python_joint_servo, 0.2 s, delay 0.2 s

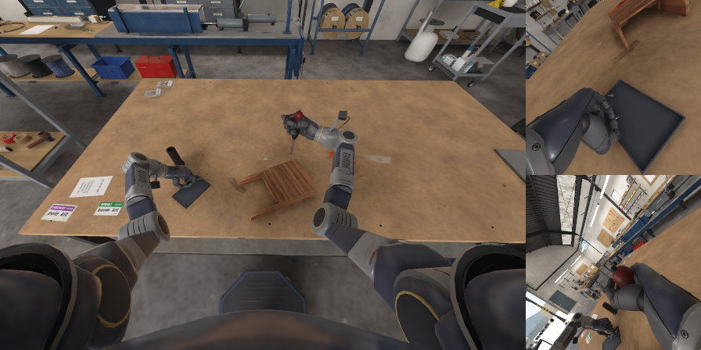R joints -3 42 27 52 75 -84 -1, 617 -62 283, -23 97 2, 97 23 6, 0, tips 35 65 102, 20 39 67, 5 37 67, -9 33 63, -22 31 60. L joints 31 43 -1 37 38 -85 -91, 533 343 -3, -9 -6 -99, -54 84 0, 0, tips 18 -39 105, 19 -53 106, 6 -44 65, -10 -40 58, -21 -40 53. Torso joints 608. Base. Head 0 55. Camera 106 0 699, 57 0 -82, 0 -100 0
right.servo_j([-0.053, 0.739, 0.467, 0.907, 1.307, -1.460, -0.024])
right.gripper.move(0.000)
right.move_thumb(0.035, 0.065, 0.102)
right.move_index(0.020, 0.039, 0.067)
right.move_middle(0.005, 0.037, 0.067)
right.move_ring(-0.009, 0.033, 0.063)
right.move_little(-0.022, 0.031, 0.060)
left.servo_j([0.537, 0.746, -0.009, 0.652, 0.663, -1.490, -1.582])
left.gripper.move(0.000)
left.move_thumb(0.018, -0.039, 0.105)
left.move_index(0.019, -0.053, 0.106)
left.move_middle(0.006, -0.044, 0.065)
left.move_ring(-0.010, -0.040, 0.058)
left.move_little(-0.021, -0.040, 0.053)
torso.move(0.608)
base.move(0.000, 0.000, 0.000)
head.move(-0.001, 0.958)

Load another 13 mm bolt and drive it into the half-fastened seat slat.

right.servo_j([-0.052, 0.740, 0.465, 0.910, 1.304, -1.460, -0.022])
right.move_thumb(0.034, 0.068, 0.099)
right.move_index(0.021, 0.046, 0.056)
right.move_middle(0.005, 0.043, 0.058)
right.move_ring(-0.011, 0.042, 0.055)
right.move_little(-0.023, 0.041, 0.047)
left.servo_j([0.536, 0.746, -0.008, 0.654, 0.663, -1.493, -1.578])
left.move_thumb(0.018, -0.043, 0.103)
left.move_index(0.019, -0.050, 0.105)
left.move_middle(0.006, -0.045, 0.063)
left.move_ring(-0.011, -0.042, 0.056)
left.move_little(-0.021, -0.041, 0.051)
